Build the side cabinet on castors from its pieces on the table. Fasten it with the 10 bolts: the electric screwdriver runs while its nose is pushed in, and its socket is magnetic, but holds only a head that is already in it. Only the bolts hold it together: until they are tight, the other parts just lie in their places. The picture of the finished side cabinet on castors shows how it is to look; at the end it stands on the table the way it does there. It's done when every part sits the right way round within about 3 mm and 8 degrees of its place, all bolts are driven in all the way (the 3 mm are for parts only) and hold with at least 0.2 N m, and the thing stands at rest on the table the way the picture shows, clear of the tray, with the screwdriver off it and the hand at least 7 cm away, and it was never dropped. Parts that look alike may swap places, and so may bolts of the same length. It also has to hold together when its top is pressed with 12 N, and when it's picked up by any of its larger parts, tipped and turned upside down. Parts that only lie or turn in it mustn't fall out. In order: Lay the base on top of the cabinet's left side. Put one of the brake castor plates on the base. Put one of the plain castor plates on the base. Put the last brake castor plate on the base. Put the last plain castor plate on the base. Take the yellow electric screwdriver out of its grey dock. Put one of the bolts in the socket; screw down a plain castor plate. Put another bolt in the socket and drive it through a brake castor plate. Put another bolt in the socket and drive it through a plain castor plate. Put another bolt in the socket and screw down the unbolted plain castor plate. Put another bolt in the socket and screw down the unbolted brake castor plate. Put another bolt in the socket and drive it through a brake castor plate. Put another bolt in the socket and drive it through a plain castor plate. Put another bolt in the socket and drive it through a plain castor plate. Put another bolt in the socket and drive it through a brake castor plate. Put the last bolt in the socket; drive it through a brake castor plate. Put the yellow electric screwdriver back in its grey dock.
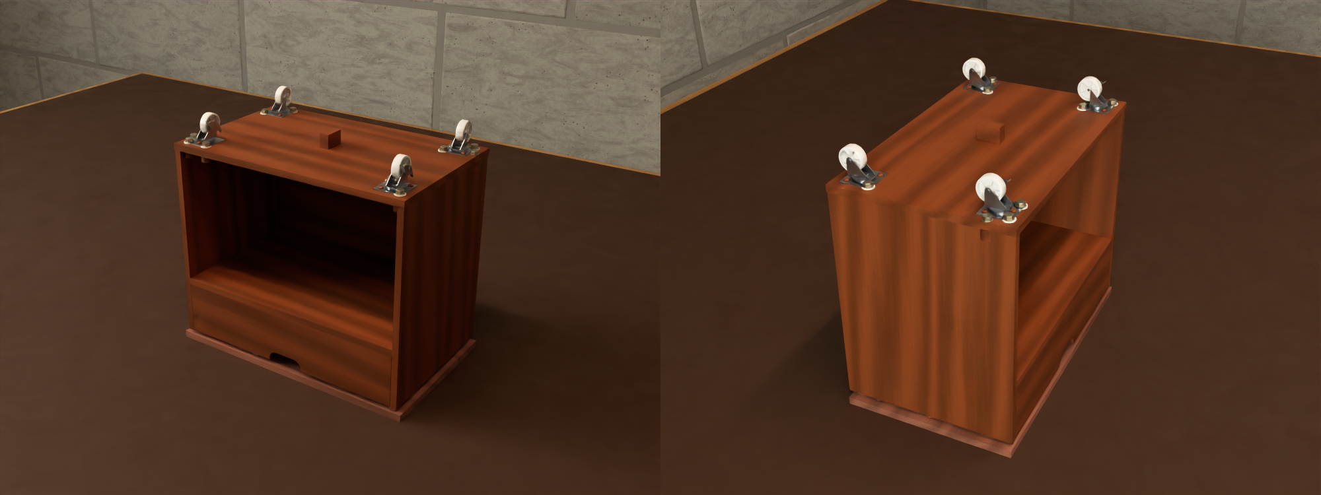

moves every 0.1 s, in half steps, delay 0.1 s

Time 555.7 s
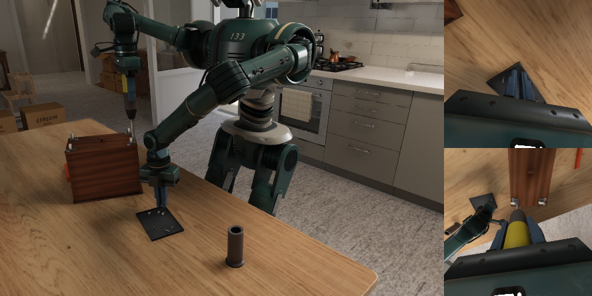C523 R428567501500600499448500585037e403506572 L453644470502600499596498473007e502542439

hold
hold
R500506500
hold
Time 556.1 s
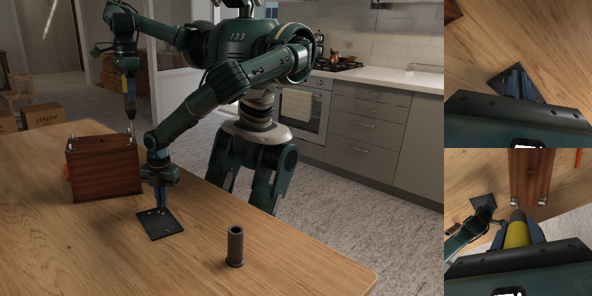C523 R428567501500600500449500586037e403506572 L453644470502600499596498473007e502542439

hold
hold
R498506499500502500500
hold
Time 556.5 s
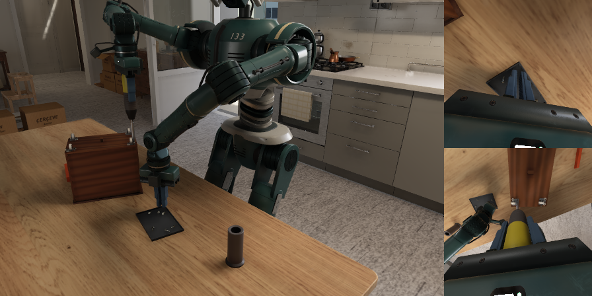C523 R428567501500600500449500586037e403506572 L453644470502600499596498473007e502542439

hold
R500506500
hold
R500508500
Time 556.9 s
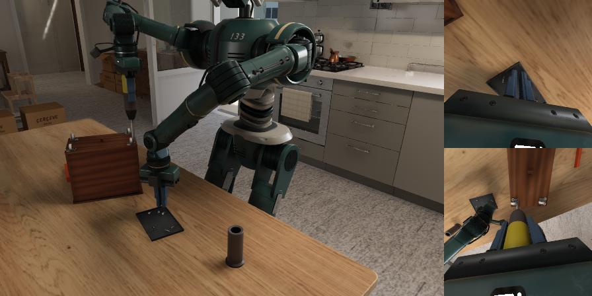C523 R428568501500600500450500586037e403506571 L453644470502600499596498473007e502542439

hold
R498506499500502500500
hold
hold
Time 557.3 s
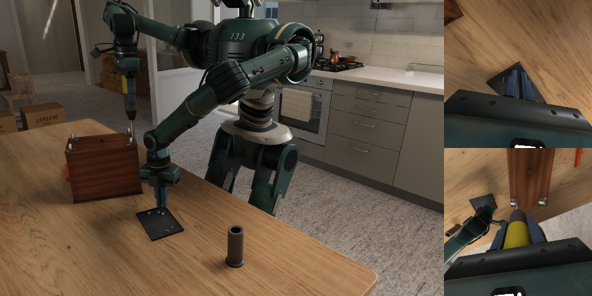C523 R428568501500600500450500587037e403506571 L453644470502600499596498473007e502542439

R500498500500500500500
hold
hold
hold
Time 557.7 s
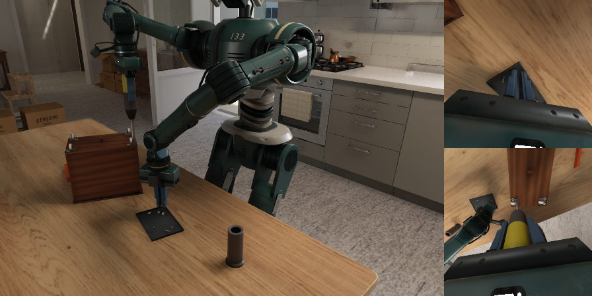C523 R428567501500600500450500586037e403506571 L453644470502600499596498473007e502542439

hold
hold
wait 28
L499502497500502500500
R500498500 L492506491500506500500
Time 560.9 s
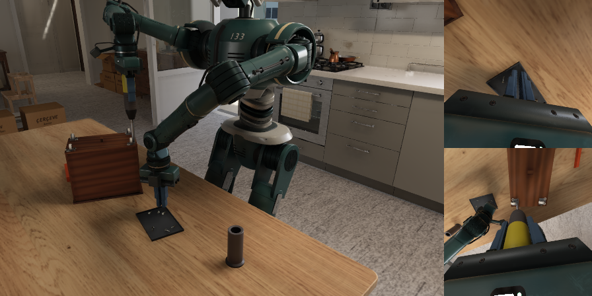C523 R428567501500600500450500586037e403506571 L453644470502600499596498473007e502542439

R500496500500498500500 L491508489500508500500
R499498502500494500500 L496512494
R499496502500494500500 L500512500
R500494500500496500500 L501512503
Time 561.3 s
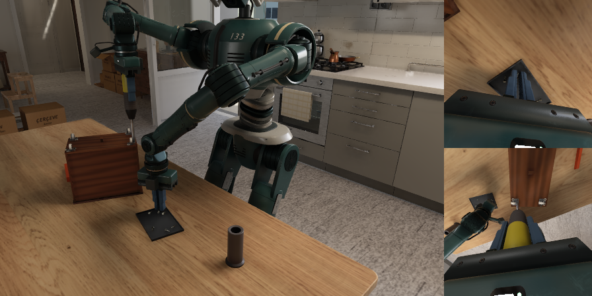C523 R428567501500600499447500585037e403506572 L452646468502600499595498469007e502543440

R500490500 L499508502
R500484500 L500506500
R500484500 L501504498
hold
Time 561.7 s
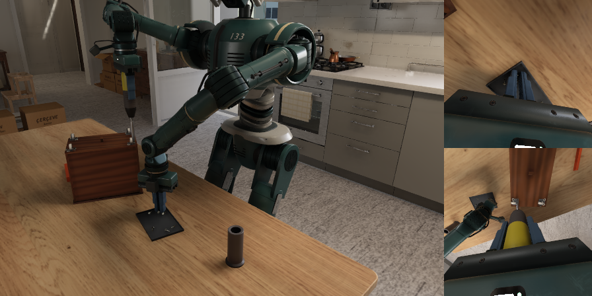C523 R428565501500600500446500584037e403505572 L452648468502600499595498469007e502545440

R501496498
L500502500500500500493
hold
hold
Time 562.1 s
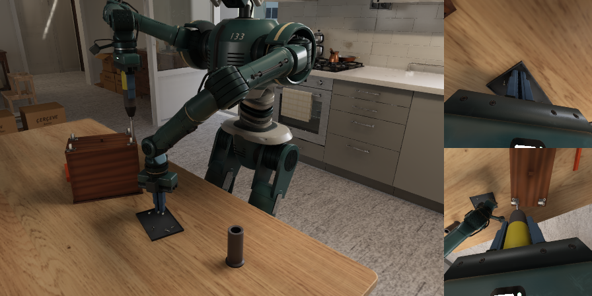C523 R428565501500600500446500584037e403505572 L452648468501600499595498469002e502545440

hold
hold
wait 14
R500488500 L500492500502504501500
R500474500 L500478500504508501500
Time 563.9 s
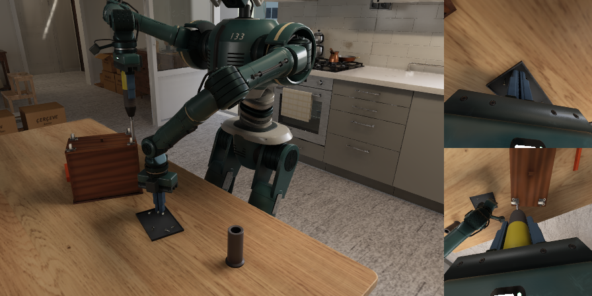C523 R428565501500600500446500584037e403505572 L452648468501600499595498469002e502545440

R499458491 L493466502510522508500
R494444481 L488458504520540517500
R487446458 L484454503525556525500
R476460433 L478452503527562532500
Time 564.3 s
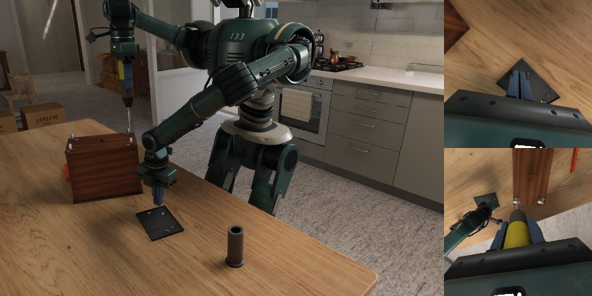C523 R427555498500600499446500584037e405502571 L450640469494599511585511449002e507542436

R471486423 L472452501526564536500
R473512423500500500500 L466452499524564542500
R480526445 L464452501520562547500
R492528474 L465454503517560550500
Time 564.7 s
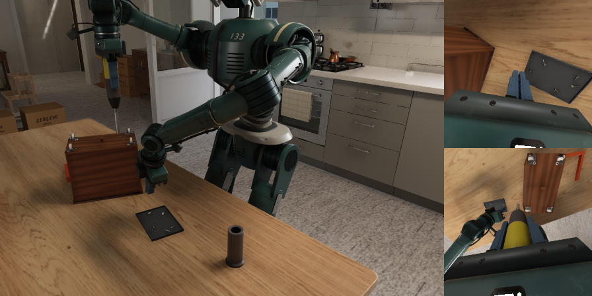C523 R421554481500600500446500584037e408502557 L444630469477590536545543422002e519545429

R497524495 L465454503513556555500
R501520498 L465454503512554559500
R501510498 L466454501509550562500
R501502498 L465452503508546564500
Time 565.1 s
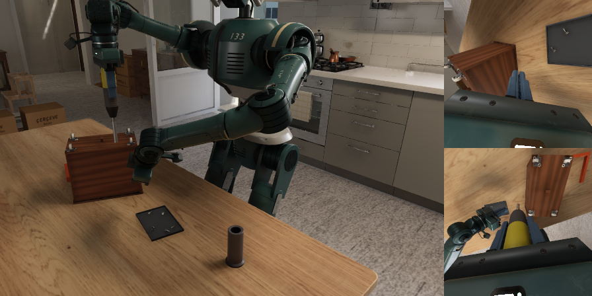C523 R420560479500600500446500584037e408505554 L436619470463572558489559420002e527555428

L465452503507542568500
L466454506504538571500
L463456511501534574500
L459456516501528574500
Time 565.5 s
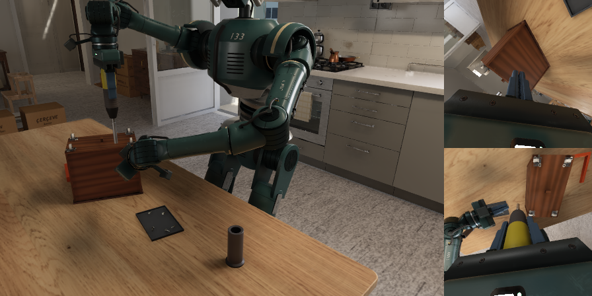C523 R420560479500600500446500584037e408505554 L428609471452547574438542433002e528566432

L463464522502522570500
L468474525500516563500
L474484527497510546500
L478492528499504523500
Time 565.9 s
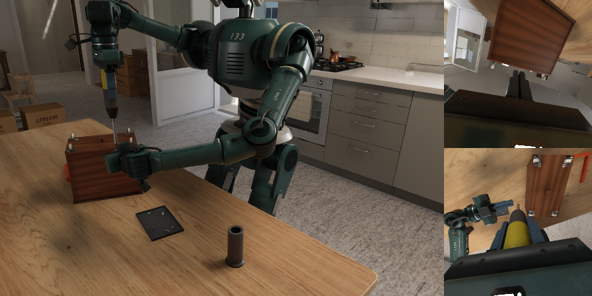C523 R420560479500600500446500584037e408505554 L420602476447520582417506445002e522576441

L487500521
L495502509
L499500502
hold
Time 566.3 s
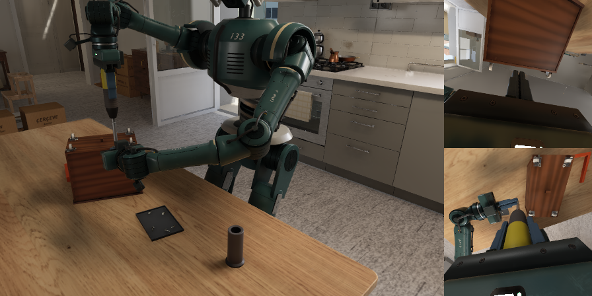C523 R420560479500600500446500584037e408505554 L417601479447518583416501446002e520578444

hold
L500500500
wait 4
R496498499
R491500497
R489502496
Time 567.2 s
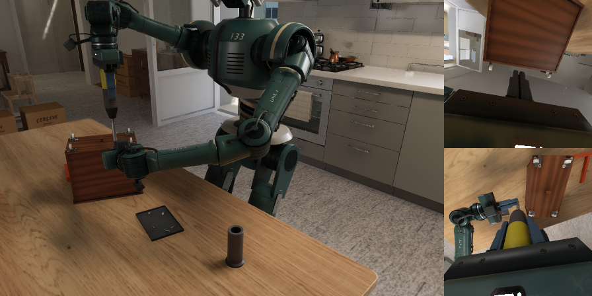C523 R420560479500600500446500584037e408506554 L417601479447518583416501446002e520578444

R492504497
R498508499
R499510502
R499508502
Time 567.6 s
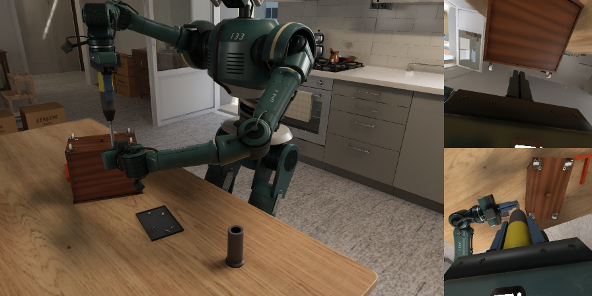C523 R418562479500600500446500584037e408507553 L417601479447518583416501446002e520578444

R500506500
R500506500 L500494500
R500508500
R502510501
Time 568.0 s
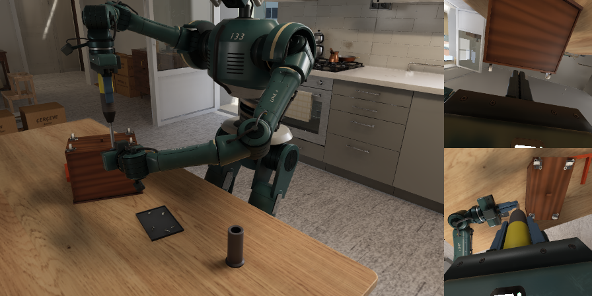C523 R418563479500600500446500584037e408507553 L417602479447519583416501446002e520578444

hold
R500508500
R500496500 L500500500500500500500
hold
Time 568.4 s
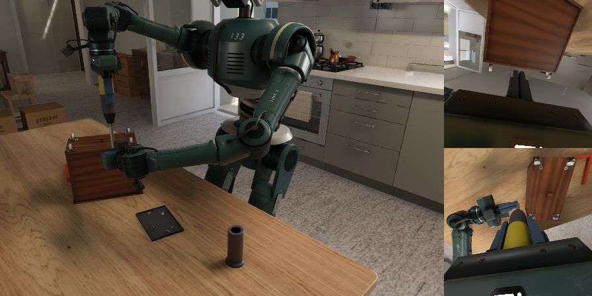C523 R418564478500600500446500584037e408508553 L417602479447519583416501446002e520578444

hold
L502500501
hold
hold
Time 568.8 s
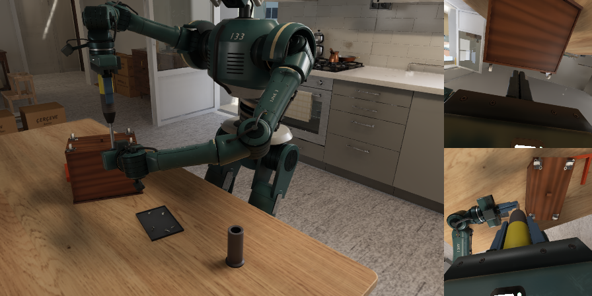C523 R418563479500600500446500584037e408507553 L417602479447519583416501446001e520578444

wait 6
L500500500500500500514
L500500500500500500511
hold
hold
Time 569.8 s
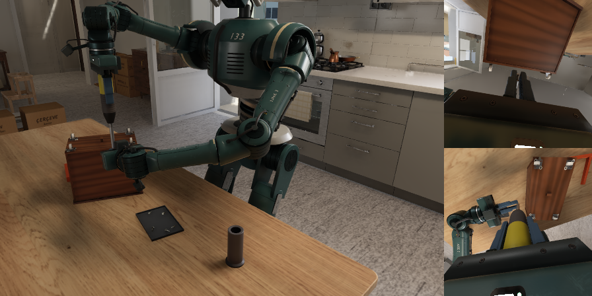C523 R418564478500600500446500584037e408507553 L417602479447519583416501446011e520578444

R500490500 L504500495
R500476500 L511498485497500501500
R492458506 L519498475491500503500
R470448520 L528506465473502506500
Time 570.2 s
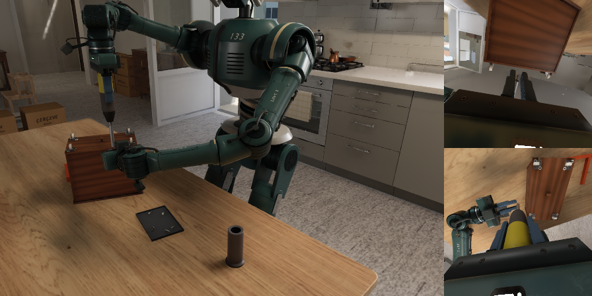C523 R418562479500600500446500584037e408507553 L418602478447519583416500446012e521577443

R446448537 L539518460455504508500
R426462551 L547532459441508512500
R417476559 L552542458435512512500
R415488560 L554546457432516509500
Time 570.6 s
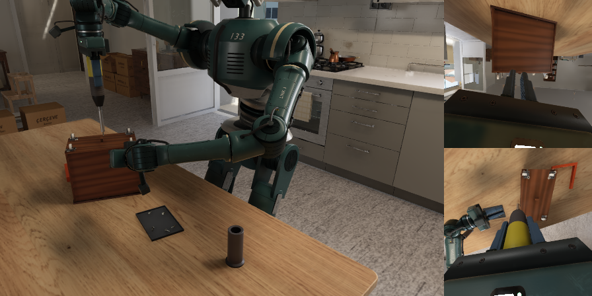C523 R407552486500600500446500584037e406504561 L426605469447540575415479452012e529573435

R415494560 L554548459432520507500
R415498558 L555552461433526505500
R416504556 L555552461434528501500
R421512554 L552548463435530497500
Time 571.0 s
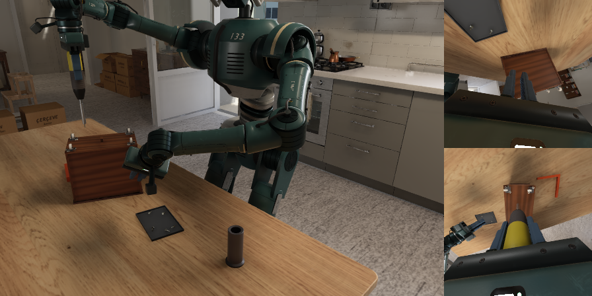C523 R389551499500600500446500584037e403507572 L438616460454571553412455483012e538565429

R435522544 L552548465437534492496
R460530525e496510513 L552552465441536489500
R482530509 L550552464441536487500
R496522501 L550554464442538483505
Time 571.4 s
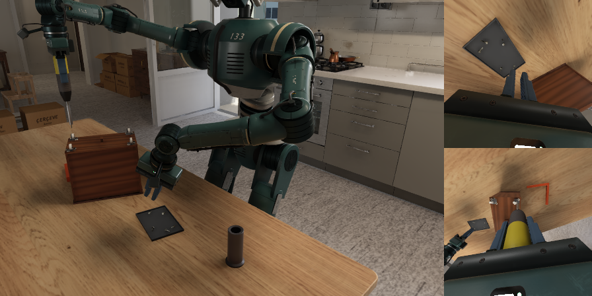C523 R375556508500600500446500584037e401510578 L450628452467591524412461527012e540560426

R500516500 L542552470448538478500
L531550477456532479500
L520544484468524483500
L511532491482514490500
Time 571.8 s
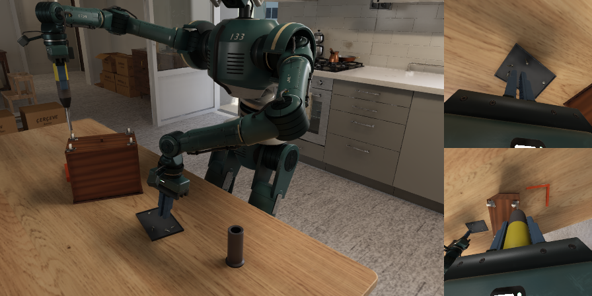C523 R374560509500600500446500584037e401512578 L459639445483598493421490560007e535559427

L505520497
L503508499499500497500
L500502500
L499500502500500500500
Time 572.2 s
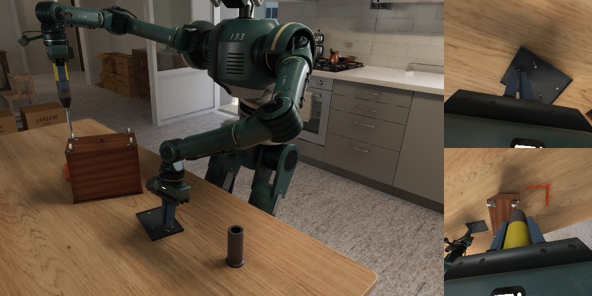C523 R374560508500600500446500584037e401512578 L460644443488598486424500565007e532560428

hold
L500500500
hold
hold
hold
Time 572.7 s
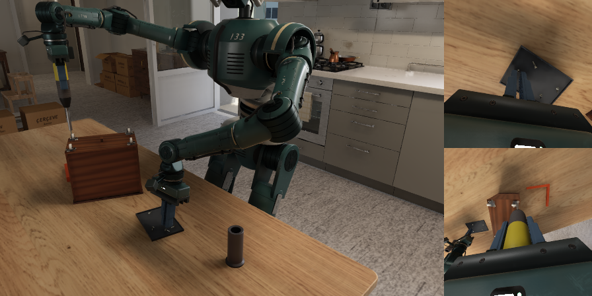C523 R374560508500600500446500584037e401512578 L460644444488598486424500565007e532560428

hold
R500498500
R499502497
R497506497
R497506497
R498506499
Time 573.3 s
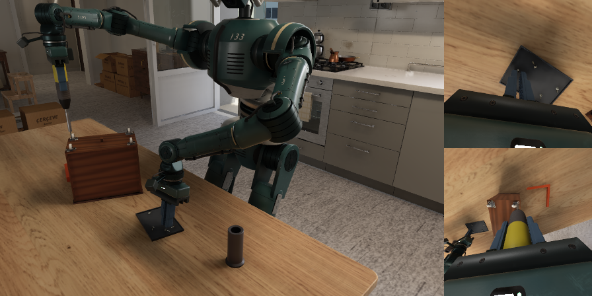C523 R373561508500600500446500584037e401512578 L460644444488598486424500565007e532560428

R500506500
R500506500
R500504500
hold
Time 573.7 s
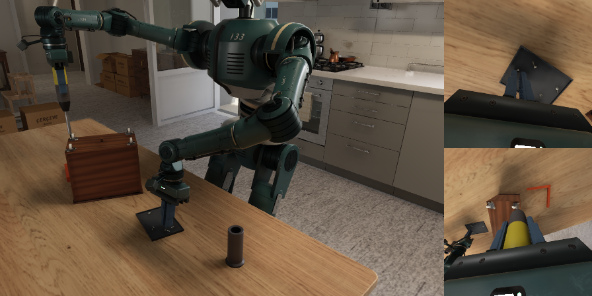C523 R373563508500600500446500584037e400513577 L460644444488598486424500565007e532560428

R502498501
hold
hold
hold
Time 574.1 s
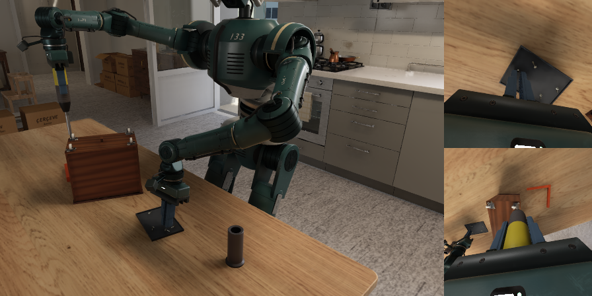C523 R373564508500600500446500584037e400513577 L460644444488598486424500565007e532560428

hold
hold
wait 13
R499498502
R499500504
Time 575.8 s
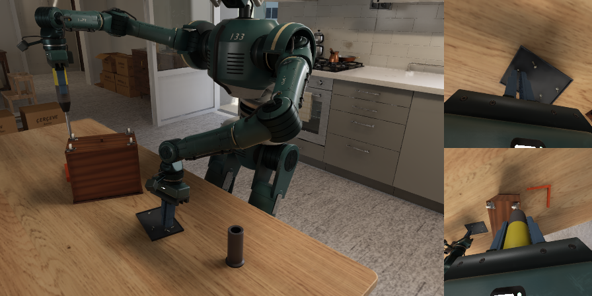C523 R373564508500600500446500584037e400513577 L460644444488598486424500565007e532560428

R497502503
hold
R500502500
R502504501
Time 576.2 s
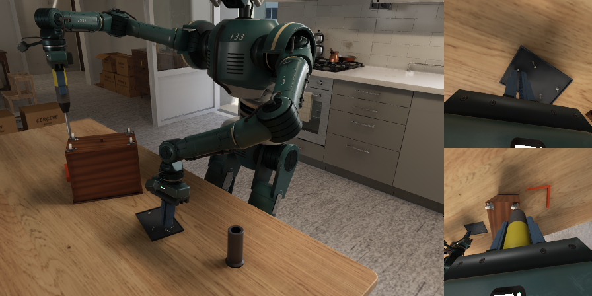C523 R373564508500600500446500584037e400514578 L460644444488598486424500565007e532560428

R500496500
R500496500
hold
hold
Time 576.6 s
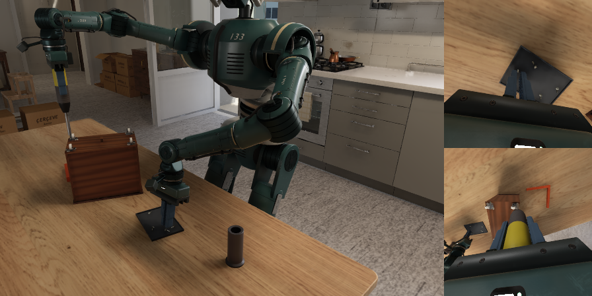C523 R373564508500600500446500584037e400514578 L460644444488598486424500565007e532560428

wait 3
R502494501
R502492501
R500492500
R500494500
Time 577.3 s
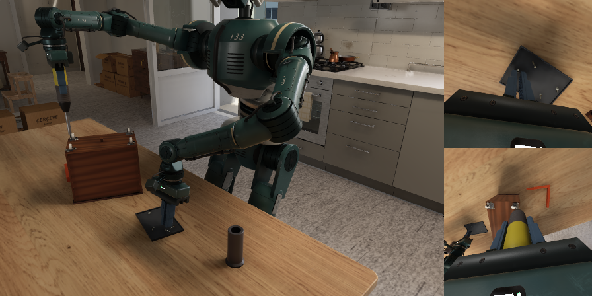C523 R373564508500600500446500584037e400513578 L460644444488598486424500565007e532560428

hold
hold
hold
hold
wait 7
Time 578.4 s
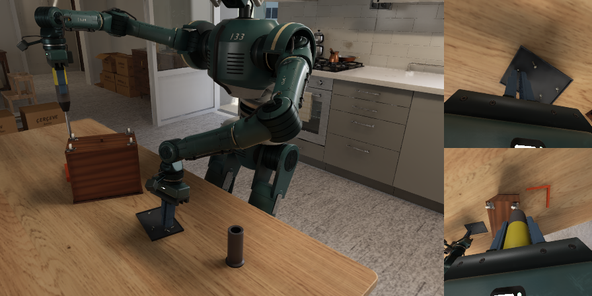C523 R373563508500600500446500584037e400513578 L460644444488598486424500565007e532560428

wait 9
R503500499
R503502499
R502502501
R500502500
R500502500
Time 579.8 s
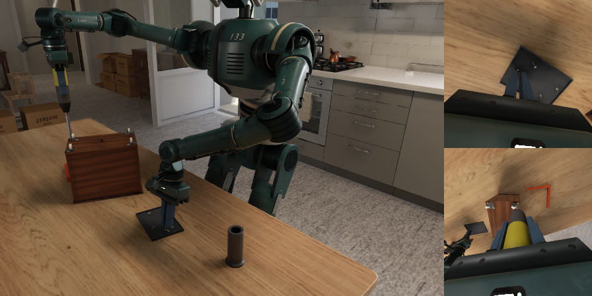C523 R373564508500600500446500584037e400514578 L460644444488598486424500565007e532560428

R500504500
R500504500
R500504500
R500502500
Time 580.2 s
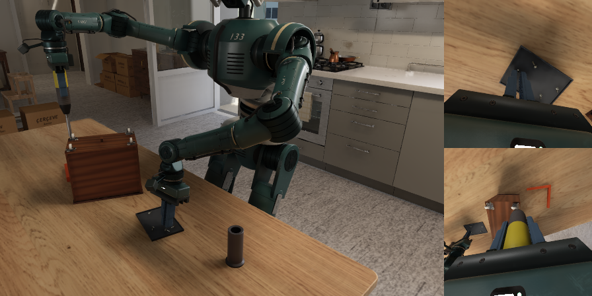C523 R373566508500600500446500584037e400514578 L460644444488598486424500565007e532560428

R500496500
hold
hold
hold
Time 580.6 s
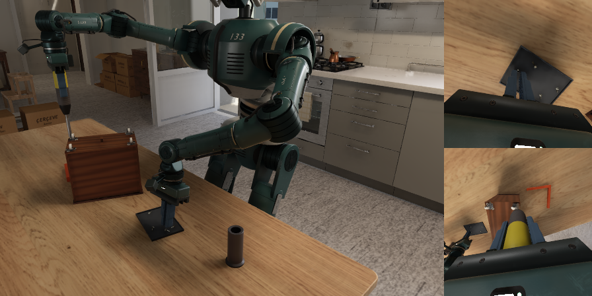C523 R373566508500600500446500584037e400514578 L460644444488598486424500565007e532560428

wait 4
R502498501
R503498499
hold
R501498503
hold
